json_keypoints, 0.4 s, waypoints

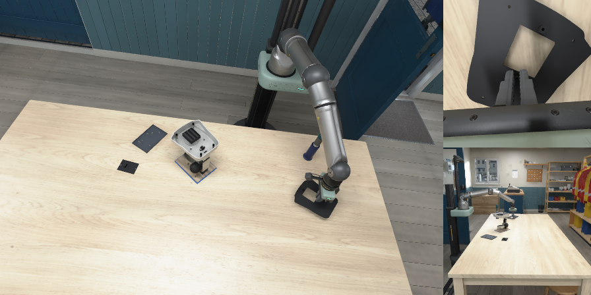R 730 163 800, 5 7 -100, -99 11 -4, 8. Base. Camera 1211 -325 1788, -57 4 -82, -7 99 9
{"arm": {"points": [725.0, 154.3, 919.2, 744.1, 161.5, 800.1, 716.7, 164.5, 799.1]}, "base": [0.0, 0.0, 0.000]}

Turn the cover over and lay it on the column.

{"arm": {"points": [727.7, 153.7, 917.1, 736.4, 169.3, 798.0, 718.2, 161.0, 797.3]}}
